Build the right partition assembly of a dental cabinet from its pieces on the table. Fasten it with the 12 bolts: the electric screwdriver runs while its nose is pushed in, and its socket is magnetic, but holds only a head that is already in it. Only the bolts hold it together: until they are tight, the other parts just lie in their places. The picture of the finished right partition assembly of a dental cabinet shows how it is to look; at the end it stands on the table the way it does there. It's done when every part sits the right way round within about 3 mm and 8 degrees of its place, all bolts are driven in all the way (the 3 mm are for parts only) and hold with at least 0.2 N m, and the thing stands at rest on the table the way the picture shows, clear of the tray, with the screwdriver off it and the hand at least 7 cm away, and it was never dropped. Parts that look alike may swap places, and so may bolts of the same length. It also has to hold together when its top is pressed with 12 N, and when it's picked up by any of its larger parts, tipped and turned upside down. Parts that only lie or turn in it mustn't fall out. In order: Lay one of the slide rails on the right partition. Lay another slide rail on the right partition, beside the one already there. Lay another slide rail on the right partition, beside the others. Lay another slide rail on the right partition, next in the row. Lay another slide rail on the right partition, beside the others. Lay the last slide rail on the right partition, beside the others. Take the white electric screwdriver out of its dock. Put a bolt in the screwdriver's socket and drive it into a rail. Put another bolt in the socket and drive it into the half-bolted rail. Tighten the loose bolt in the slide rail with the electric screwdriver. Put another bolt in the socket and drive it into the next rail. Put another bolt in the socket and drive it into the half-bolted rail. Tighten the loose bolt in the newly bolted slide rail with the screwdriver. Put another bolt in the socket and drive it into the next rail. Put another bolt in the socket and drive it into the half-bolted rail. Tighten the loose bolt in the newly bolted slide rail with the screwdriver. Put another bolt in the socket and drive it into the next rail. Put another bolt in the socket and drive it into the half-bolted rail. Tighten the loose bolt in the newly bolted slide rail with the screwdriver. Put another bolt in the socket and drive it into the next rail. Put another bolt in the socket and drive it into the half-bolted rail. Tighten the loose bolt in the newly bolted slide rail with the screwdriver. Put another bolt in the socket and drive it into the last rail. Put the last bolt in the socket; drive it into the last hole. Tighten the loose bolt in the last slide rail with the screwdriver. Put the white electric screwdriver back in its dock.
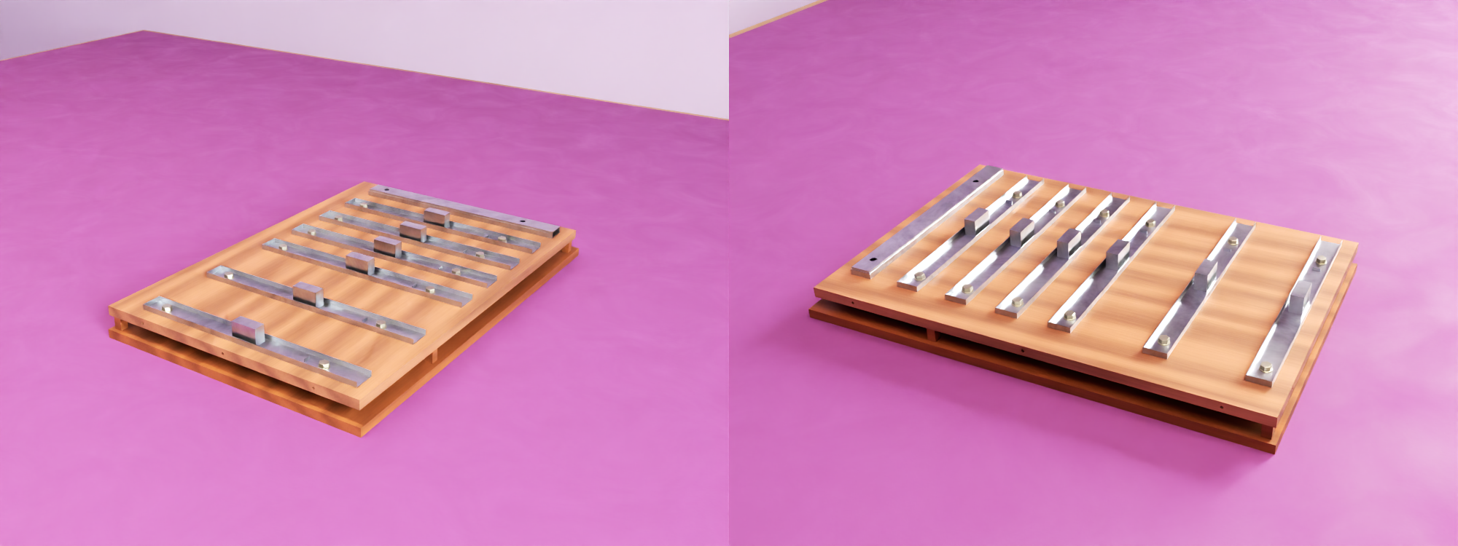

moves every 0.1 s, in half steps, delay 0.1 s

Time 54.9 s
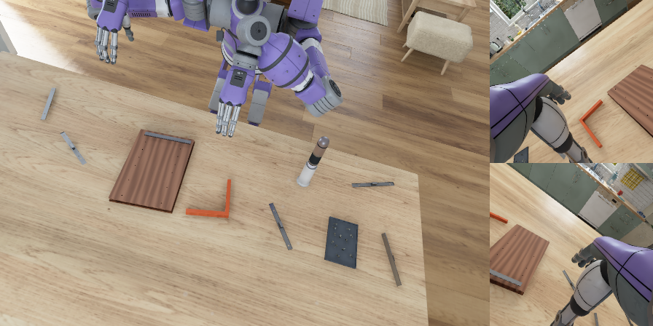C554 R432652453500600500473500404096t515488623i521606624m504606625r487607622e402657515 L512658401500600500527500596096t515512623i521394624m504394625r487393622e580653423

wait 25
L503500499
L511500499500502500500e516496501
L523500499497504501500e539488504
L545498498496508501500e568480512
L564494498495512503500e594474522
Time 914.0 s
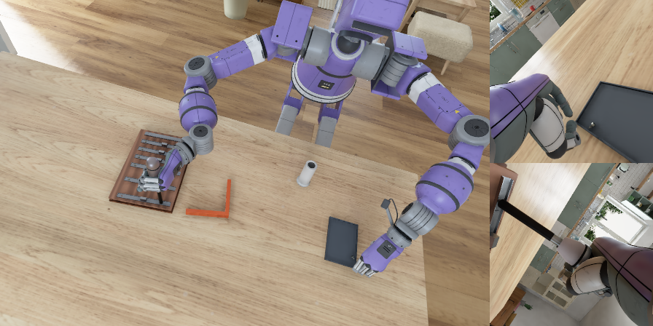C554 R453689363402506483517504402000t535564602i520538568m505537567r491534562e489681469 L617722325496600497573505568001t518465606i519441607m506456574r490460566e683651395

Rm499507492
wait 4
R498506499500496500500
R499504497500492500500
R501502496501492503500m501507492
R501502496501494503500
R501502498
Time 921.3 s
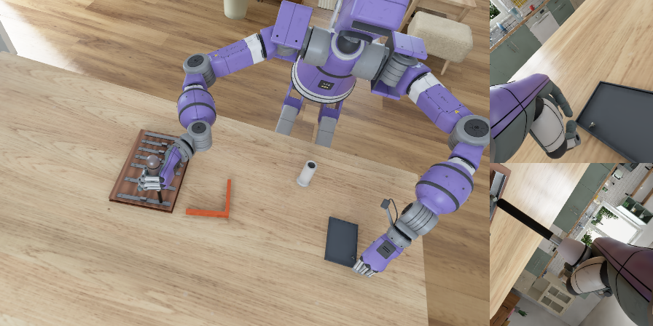C554 R453686362403505478522504403000t535564602i520538568m505537567r491534562e488680470 L617723326498600499573502568000t518463606i519443608m506456574r490460566e682650394

L494514530516504478500t500497500i501505500
L495516528514504482500t500497500
L497514516510502489500t500497500
L497512503504500493500t500500499i500501499
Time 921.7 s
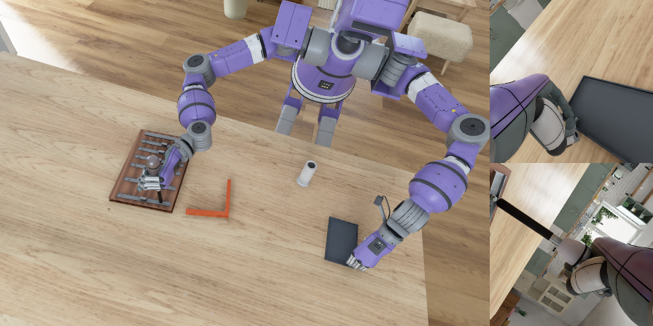C554 R453686362403505478522504403000t535564602i520538568m505537567r491534562e488680470 L617726332512599509574485565000t518460607i519447608m506456574r490460566e677649392

L496508499t500497498i500504498m500500498r500500498
Rm500507492 L494502498500500500500m500500497r500500497
L493500496m500500497
L490500492499500502500m500500497r500500497
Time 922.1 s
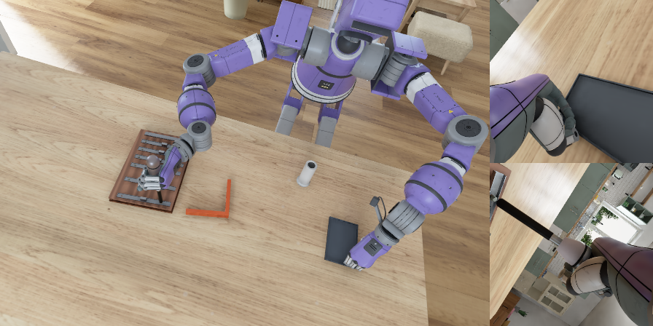C554 R453686362403505478522504403000t535564602i520538568m505537567r491534562e488680470 L616727332514598511574483565000t517460606i519448608m506456572r490460564e675649392

L490500491m500500497r500500497
L489500490499500504500m500500497
L489502490m500500497r500499498
Rm501507492 L490502491499502502500r500499498
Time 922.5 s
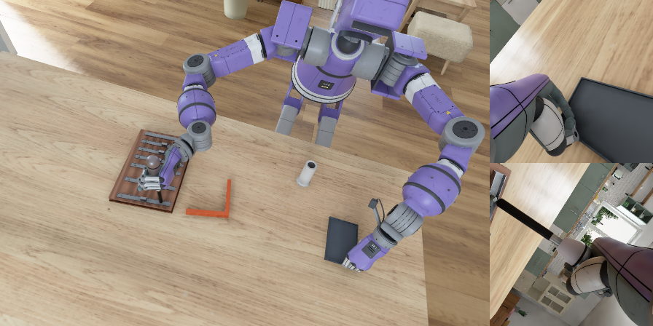C554 R453686362403505478522504403000t535564602i520538568m505537567r491534562e488680470 L613727329512599510574484565000t517460606i519449608m507456569r490460561e673651391

L490500492499502502500m500500498
L491498495497500503500r500499499
L495494496497500503500
L502488494496502505500
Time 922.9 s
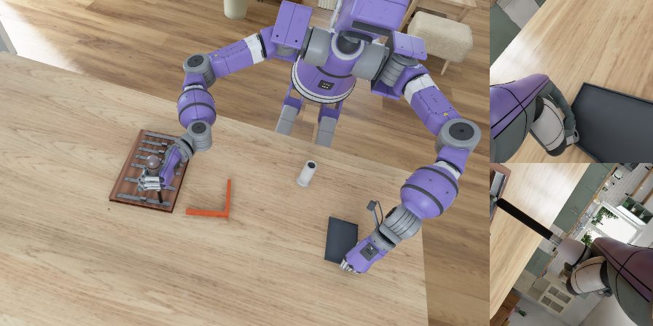C554 R453686362403505478522504403000t535564602i520538568m506537567r491534562e488680470 L611727328510599509575487565000t517460606i519449608m507456566r490458559e672652391

L509484486492502510500t501500499i500498499m500500502r500501503
Rm500507492 L517482480489502515500t500504500i499494500m500502504r500501505
L520484477486504518500t500505500i499493500m500500507r500501506
L519488481486504518500r500501505e532510511
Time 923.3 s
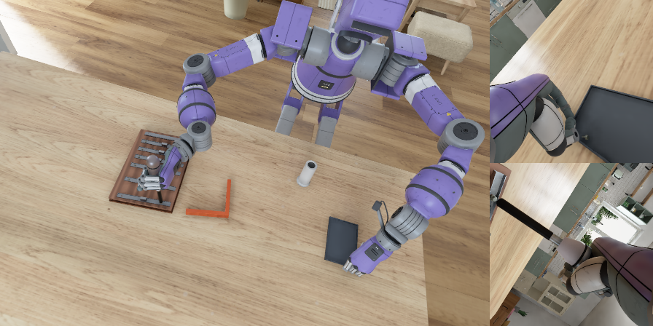C554 R453686362403505478522504403000t535564602i520538568m506537567r491534562e488680470 L613724324502600502577497564000t518461606i519445607m507457569r490459562e678653392

L509494490
Rm499507493 Lm499500502
hold
hold
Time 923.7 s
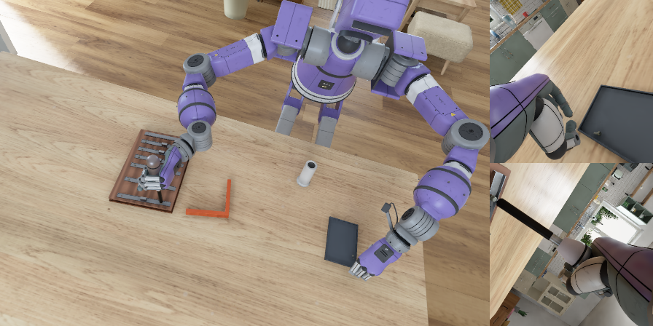C554 R453686362403505478522504403000t535564602i520538568m505537567r491534562e488679470 L615722322496600497577505563001t517465606i518441608m506457574r490460566e680654393

Rr499508494
Rm500507492
hold
Rr499508493
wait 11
Rm501507492
hold
hold
hold
hold
hold
hold
Rm500507491r500508492
hold
hold
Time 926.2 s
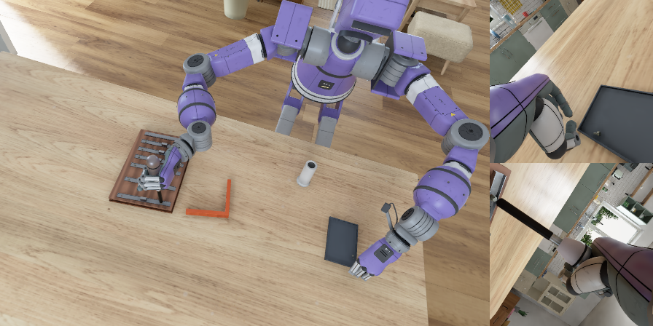C554 R453686362403505478522504403000t535564602i520538568m506537567r491533561e488679470 L615722322496600497577505563001t517465606i518441608m506457574r490460566e680654393

Rm499507492 L500500500500502500500
L500500500500506500500
Rr499508493 L497498501500514500500
Ri502508489 L499496504500524500500
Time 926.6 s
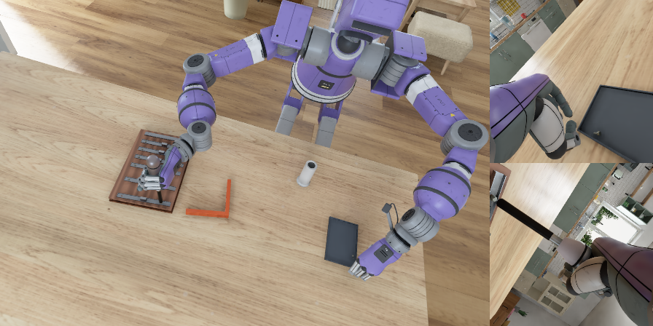C554 R453686362403505478522504403000t535564602i520538568m505537567r491533561e488679470 L614722322496600498581505559001t517465606i518441608m506457574r490460566e679655393

L498498506500534500500
L498498506500540500500
Ri501508489 L498500506500544500500
Rm500507492 L497500508500546500500
